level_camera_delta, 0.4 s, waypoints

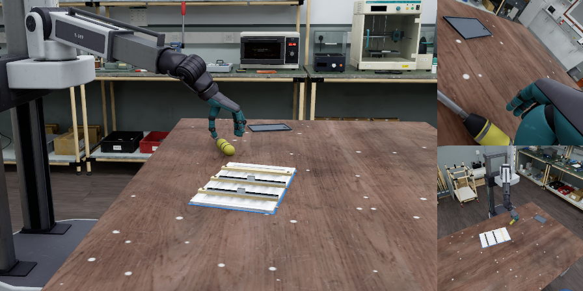R 22 347 1449, 0 100 0, 95 0 30, 56, tips 15 12 122, 21 83 123, 4 83 123, -12 84 120, -28 85 106. Base. Camera 1165, 0 26 97, 100 0 0

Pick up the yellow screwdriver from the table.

R494536497500503500499t500500500i500500500m499500500r500500500l500501500 B500500500
